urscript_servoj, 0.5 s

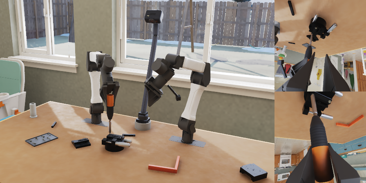R joints 45 -10 96 52 91 1, 303 -57 234, 48 47 -74, -70 71 0, 36. L joints 25 -20 94 73 64 -34, 259 149 258, 25 -60 -76, 92 39 -1, 24. Camera 1555 667 728, -87 -40 -28, -42 91 2
servoj([0.7890, -0.1823, 1.6733, 0.9110, 1.5829, 0.0089]) # right
rq_move(133) # right
servoj([0.4365, -0.3556, 1.6474, 1.2814, 1.1154, -0.5908]) # left
rq_move(172) # left

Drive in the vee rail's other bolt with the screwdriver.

servoj([0.7893, -0.1795, 1.6731, 0.9140, 1.5802, 0.0101]) # right
rq_move(167) # right
